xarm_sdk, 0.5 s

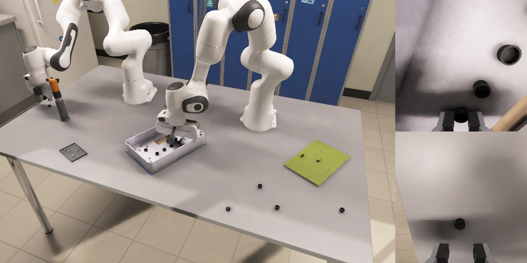R 316 -771 55, 1 0 -100, 0 100 0, 27. L 369 53 30, 0 0 -100, 6 -100 0, 16. Camera 1345 541 880, -75 -30 -59, -37 93 -1
right.set_servo_cartesian([315.7, -770.5, 55.0, 179.8, 0.5, 179.8])
right.set_gripper_position(291)
left.set_servo_cartesian([369.2, 52.9, 29.9, 179.9, -0.2, 3.2])
left.set_gripper_position(167)

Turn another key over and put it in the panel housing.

right.set_servo_cartesian([314.8, -770.9, 41.0, 180.0, 0.0, 179.8])
right.set_gripper_position(227)
left.set_servo_cartesian([368.8, 53.3, 29.5, 180.1, 0.1, 3.2])
left.set_gripper_position(0)
